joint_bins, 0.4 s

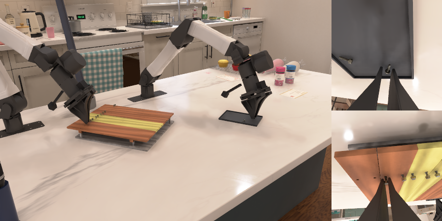R joints 45 -18 141 21 93 4, 268 -100 814, 46 39 -80, -65 76 0, 6. L joints -18 44 70 38 81 -16, 569 452 777, 50 0 -87, 0 100 0, 13. Camera 1176 -420 1209, -75 55 -37, 60 80 -3

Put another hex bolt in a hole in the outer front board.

128 128 128 128 128 128 67 128 129 127 129 128 128 44
